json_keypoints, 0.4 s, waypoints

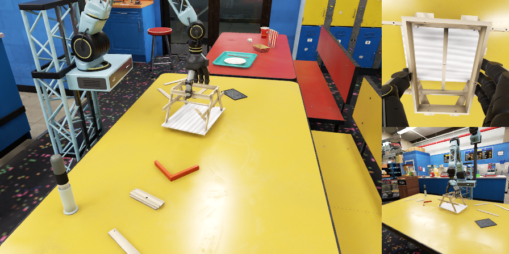R 557 18 183, -1 0 -100, 27 96 -1, 127, tips 0 -79 176, 30 72 178, 0 72 178, -30 72 178. Base. Camera 729 -1325 729, -13 86 -49, 99 14 -1
{"arm": {"points": [558.5, 18.0, 303.3, 537.4, -53.3, 183.8, 577.4, 88.4, 182.9], "thumb": [0.0, -78.5, 176.2], "index": [30.3, 72.1, 178.4], "middle": [0.0, 72.0, 178.2], "ring": [-30.3, 71.9, 178.1]}, "base": [0.0, 0.0, 0.000]}

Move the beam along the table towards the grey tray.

{"arm": {"points": [567.2, 28.5, 289.8, 552.9, -35.4, 169.6, 581.7, 93.1, 170.0], "thumb": [0.0, -59.5, 179.2], "index": [30.3, 61.9, 179.5], "middle": [0.0, 61.8, 179.3], "ring": [-30.3, 61.2, 179.1]}, "base": [0.0, 0.0, 0.001]}
